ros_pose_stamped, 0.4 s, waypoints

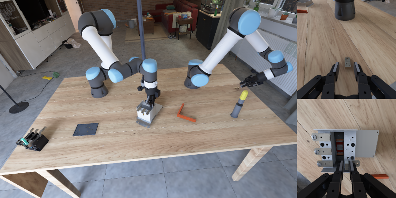R 420 19 137, 0 0 -100, -82 57 0, 14. L 199 792 56, -29 -72 -64, -93 37 0, 37. Camera 1102 -23 760, -76 2 -65, 8 100 -6
right_pose: {position: {x: 0.4202, y: 0.0189, z: 0.1375}, orientation: {x: -0.466, y: 0.885, z: -0.001, w: 0.001}}
right_gripper: {position: 0.0143}
left_pose: {position: {x: 0.1986, y: 0.7919, z: 0.0558}, orientation: {x: 0.506, y: -0.750, z: 0.239, w: 0.353}}
left_gripper: {position: 0.0368}

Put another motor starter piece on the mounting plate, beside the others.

right_pose: {position: {x: 0.4203, y: 0.0199, z: 0.1426}, orientation: {x: -0.466, y: 0.885, z: -0.001, w: 0.000}}
right_gripper: {position: 0.0142}
left_pose: {position: {x: 0.1984, y: 0.7919, z: 0.0558}, orientation: {x: 0.506, y: -0.750, z: 0.239, w: 0.353}}
